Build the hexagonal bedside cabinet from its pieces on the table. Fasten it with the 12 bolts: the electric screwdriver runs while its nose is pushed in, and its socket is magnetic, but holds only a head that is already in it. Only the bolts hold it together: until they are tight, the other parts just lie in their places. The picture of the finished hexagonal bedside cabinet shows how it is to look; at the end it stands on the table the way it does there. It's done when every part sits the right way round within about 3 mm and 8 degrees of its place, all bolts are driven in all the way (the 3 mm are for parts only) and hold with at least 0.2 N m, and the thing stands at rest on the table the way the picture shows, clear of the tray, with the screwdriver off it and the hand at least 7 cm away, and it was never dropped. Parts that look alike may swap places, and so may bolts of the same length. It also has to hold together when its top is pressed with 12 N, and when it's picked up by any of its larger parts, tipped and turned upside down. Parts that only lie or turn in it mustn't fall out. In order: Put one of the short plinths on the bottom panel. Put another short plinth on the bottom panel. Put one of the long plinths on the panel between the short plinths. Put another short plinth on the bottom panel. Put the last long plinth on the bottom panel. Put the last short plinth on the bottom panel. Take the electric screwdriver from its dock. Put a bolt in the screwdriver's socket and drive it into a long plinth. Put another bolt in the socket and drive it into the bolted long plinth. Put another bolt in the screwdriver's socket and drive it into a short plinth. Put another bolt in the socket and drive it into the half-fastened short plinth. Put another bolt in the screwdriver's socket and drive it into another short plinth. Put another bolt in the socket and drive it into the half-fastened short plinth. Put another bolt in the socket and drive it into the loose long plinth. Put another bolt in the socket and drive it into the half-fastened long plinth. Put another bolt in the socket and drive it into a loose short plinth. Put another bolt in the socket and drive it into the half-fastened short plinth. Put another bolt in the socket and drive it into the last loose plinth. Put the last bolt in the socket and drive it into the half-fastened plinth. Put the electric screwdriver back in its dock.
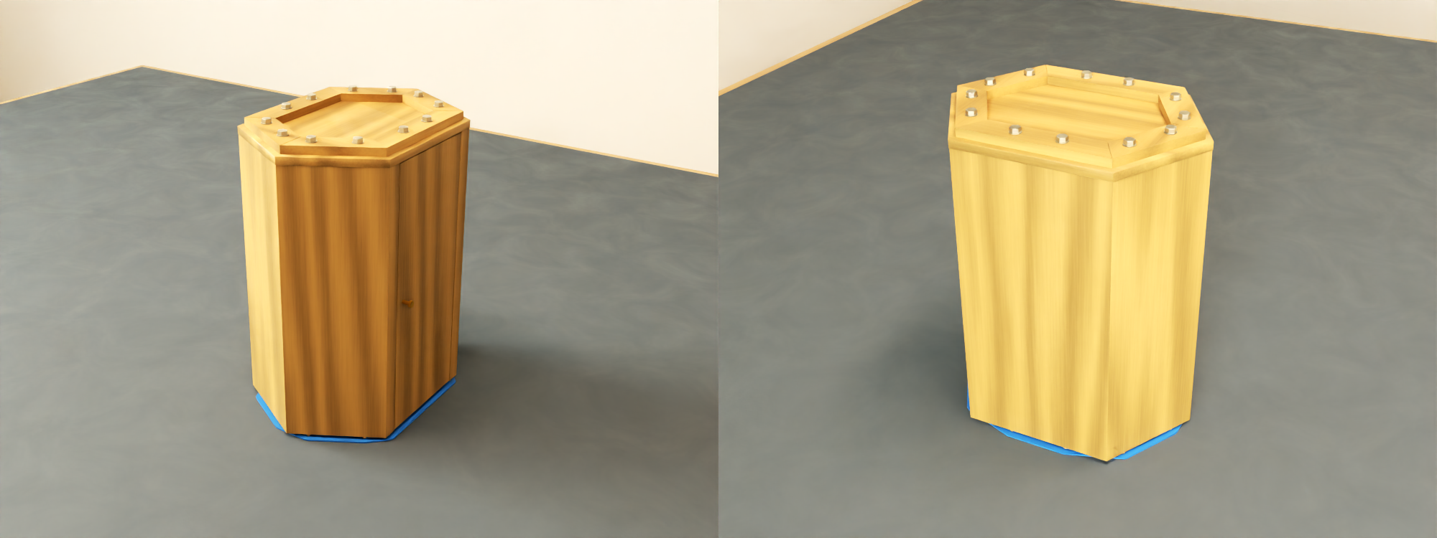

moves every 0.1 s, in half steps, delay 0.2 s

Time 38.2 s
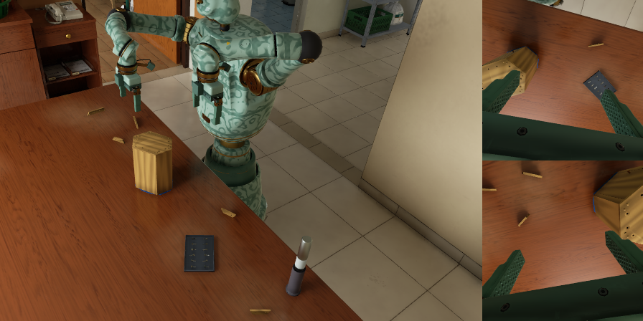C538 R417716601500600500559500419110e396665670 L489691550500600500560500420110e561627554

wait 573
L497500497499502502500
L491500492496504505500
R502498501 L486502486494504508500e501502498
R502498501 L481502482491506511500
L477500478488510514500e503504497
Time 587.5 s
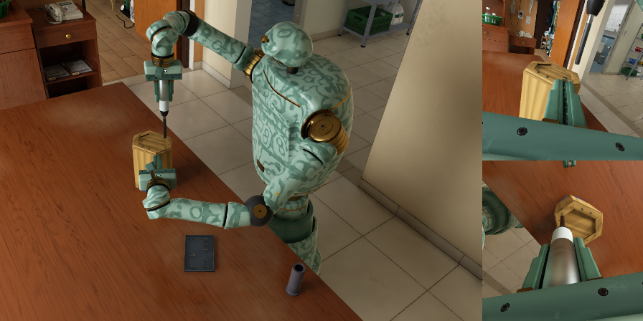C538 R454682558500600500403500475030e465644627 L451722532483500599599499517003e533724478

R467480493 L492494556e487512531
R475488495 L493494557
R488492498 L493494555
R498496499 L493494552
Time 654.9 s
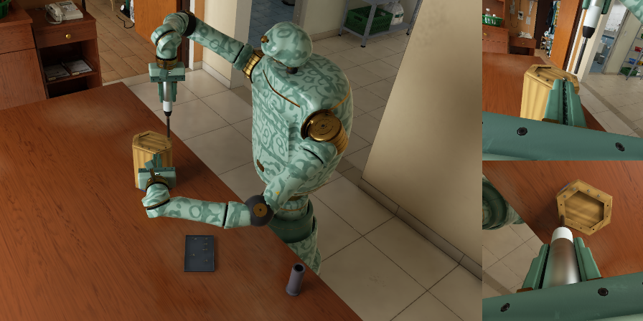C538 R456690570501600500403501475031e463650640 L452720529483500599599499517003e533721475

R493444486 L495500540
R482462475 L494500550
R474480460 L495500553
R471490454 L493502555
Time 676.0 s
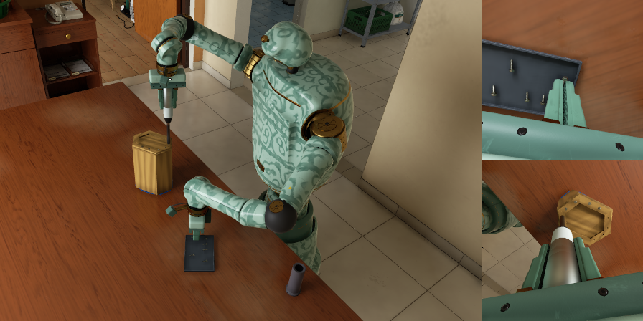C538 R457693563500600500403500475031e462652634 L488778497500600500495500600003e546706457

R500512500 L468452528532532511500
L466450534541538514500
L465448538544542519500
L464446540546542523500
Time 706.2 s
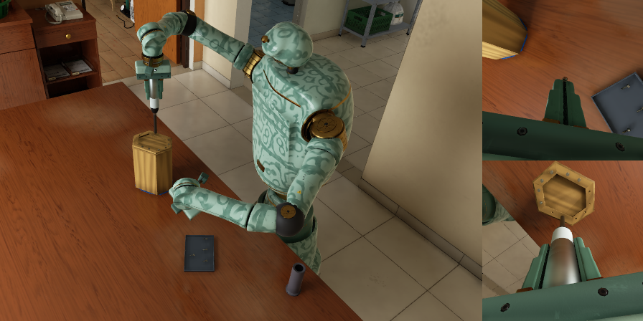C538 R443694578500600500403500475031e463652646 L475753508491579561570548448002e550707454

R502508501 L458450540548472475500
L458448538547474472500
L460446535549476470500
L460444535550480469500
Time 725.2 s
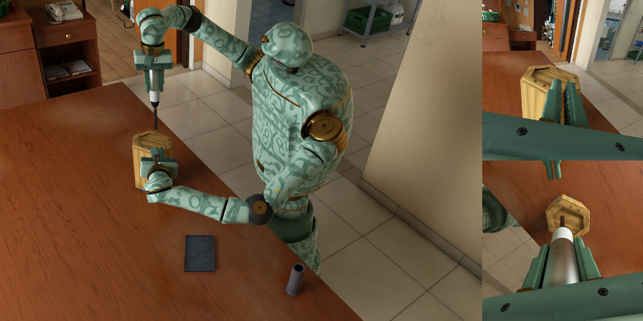C538 R447676559500600500403500475031e468640624 L453719535485512598598512514008e533718473

R507512550 L545546456449516536500
R508512549 L544550454450520534500
R508514543 L546552452452524532500
R506516534e493520533 L547552451451526530500
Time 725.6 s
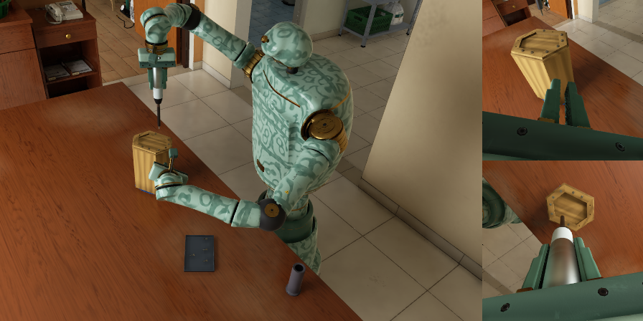C538 R449679569500600500403500475031e467642636 L462729525486543589592540495009e540713463

R505518522 L545550449451528530500
R504520511 L542548447451532527500
R505518504 L542546447452534522500
R502510501 L542544447452536520500
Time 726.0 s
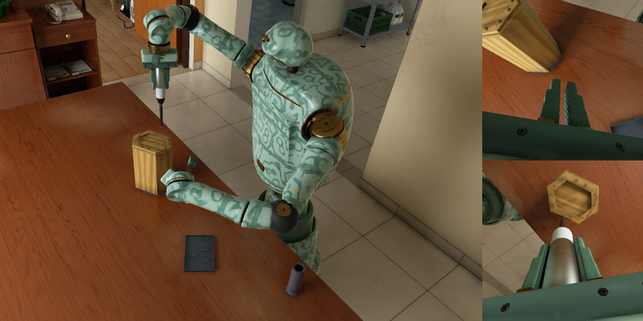C538 R450683576500600500403500475031e466646643 L471740515489569572577552463009e547707456

L544542448453538518500
L545542449454540514500
L545542449454542511500
L544542448454542508500
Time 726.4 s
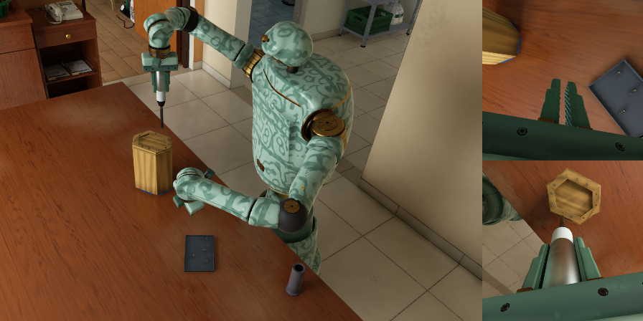C538 R450686576500600500403500475031e465648644 L480750503493588547554543428009e551700452

L543542450456544505500
L541542451459542502500
L535542456464536499500
L526546467473526498500
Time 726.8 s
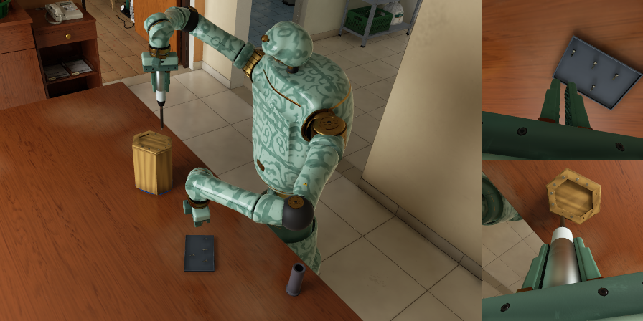C538 R450686576500600500403500475031e465648644 L489759492498598518526518405009e554695449

L515548482482518500500
L509550492
L507544498
L504532498500500500500
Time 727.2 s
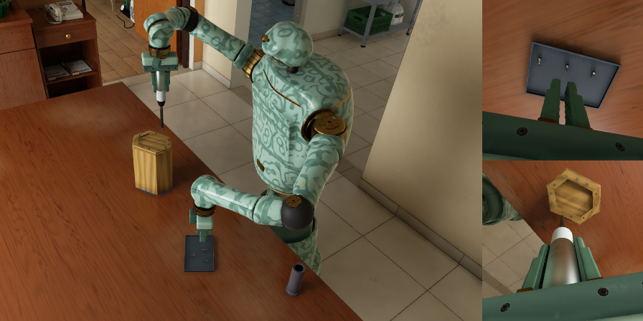C538 R450686576500600500403500475031e465648644 L494769486500600501508501400009e554695449

L501518498
L500508500
hold
hold
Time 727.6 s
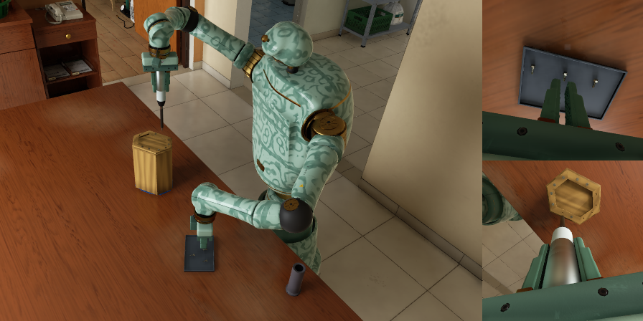C538 R450685576500600500403500475031e465648644 L494776486500600501508501400009e554698450

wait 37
R501502498 L500504500500496500500
R501512496 L501514498500488500500
R501518496 L500518497500484500500
R501518498 L498516499500488500500
R500512500 L497510500
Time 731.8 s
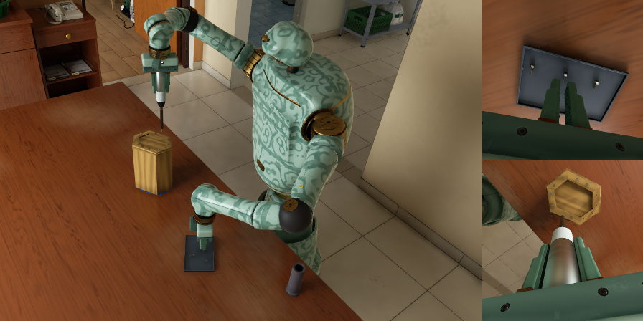C538 R450687575500600500403500475031e465648644 L494777486500600501512501401009e554699450

R500508500 L500508500
R503506500 L501510498
R503506500 L501510498
R500504500 L502506501
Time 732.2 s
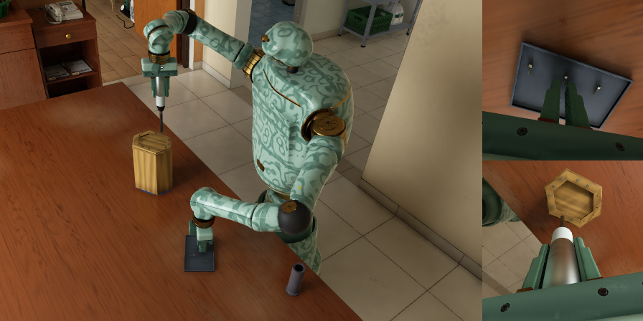C538 R449690575500600500403500475031e464650644 L493780485500600501517501402009e553701451

R500502500
R500502500
L500502503500500500500
hold
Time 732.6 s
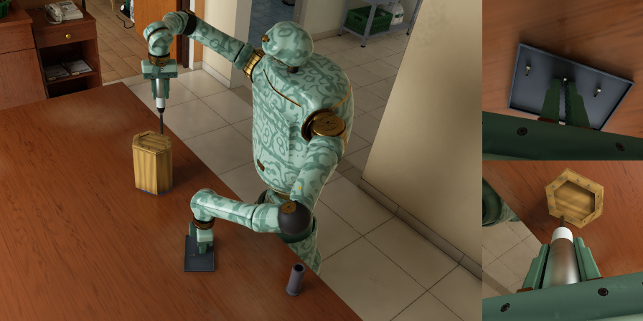C538 R449692575501600500403501475031e463651644 L494781485500600500517500402009e553702451

L500502503500500500497
L502502501
hold
hold
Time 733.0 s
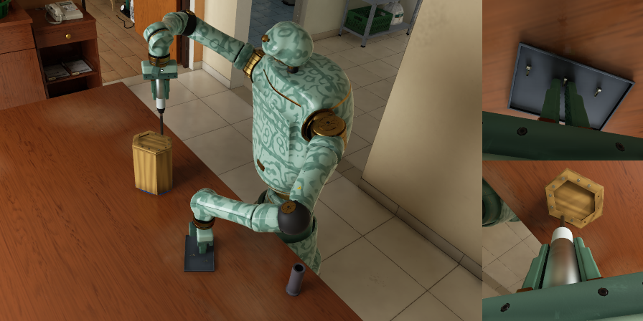C538 R449692575501600500403501475031e463652644 L493781485500600500517500402004e553702451

hold
hold
hold
hold
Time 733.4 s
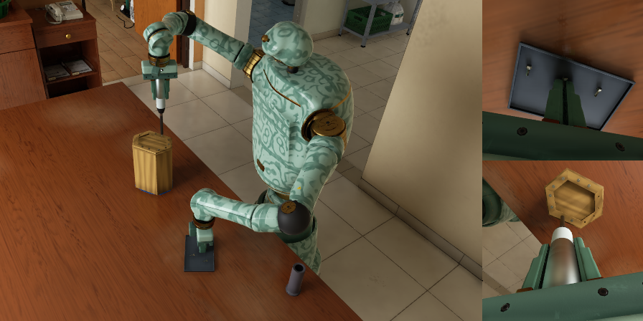C538 R449692575501600500403501475031e463652644 L493781485500600500517500402003e553702451

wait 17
L502500501
R502502501 L502492501
R503506500 L502482501e504498495
R501508498 L500464503503498500500
R501506498 L497454510508492499500
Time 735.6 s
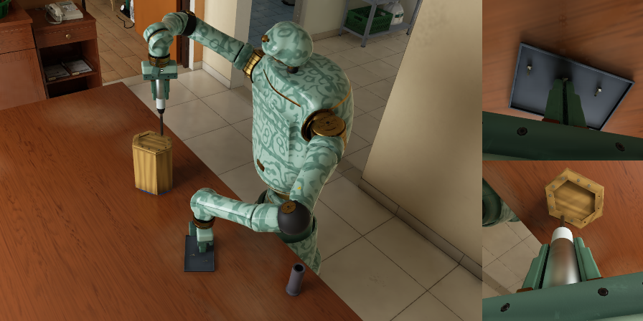C538 R449693575501600500403501475030e463652644 L493780485500600500517500402003e553701451

R501510498 L483448523521478500500
R500512500 L472450534534466497500
L462450542542460496500
L457448548547456497500
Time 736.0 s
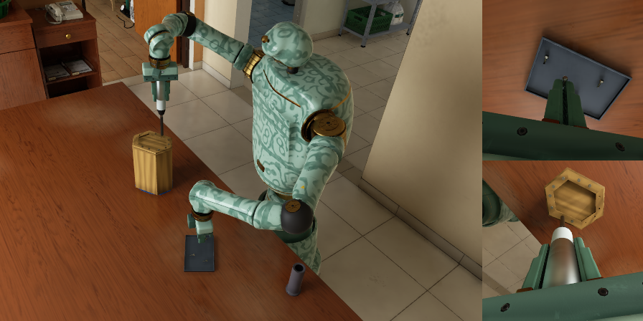C538 R450694575500600500403500475031e463653644 L491771489500599511528510405003e554699450

L456450549548456493500
R500508500 L456450549549458489500
L455448551548458486500
L454444548550460484500
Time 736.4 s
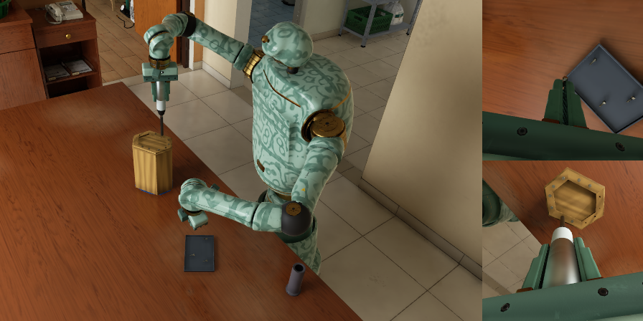C538 R450694575500600501403500475030e463653644 L483760499496591542556537426003e553702451

L456440546551464480500
L457440545552466476500
L455442544552468473500
L455444544551472470500
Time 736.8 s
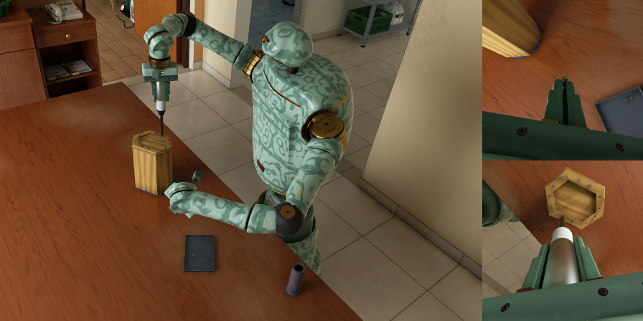C538 R450694575500600501403501475030e463653644 L473748509491571570579548461003e550707454

R499506502 L455444544551476470500
L457444542553478469500
R500508500 L458442540552482466500
R500508500 L461442540552486463500
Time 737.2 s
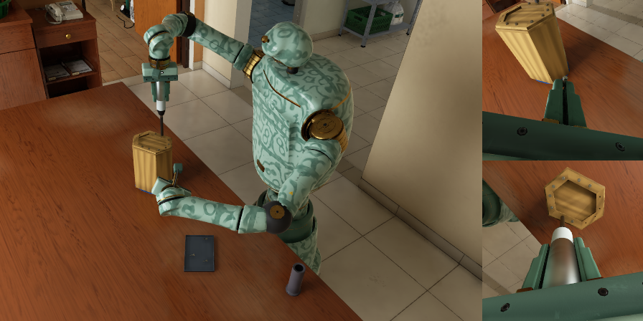C538 R449694575501600500403501475030e463653644 L464736518488543589593537495003e543712460

R500508500 L458442540551488464500
L462450536544490469500
L472464526532494477500
L484478516520496486500
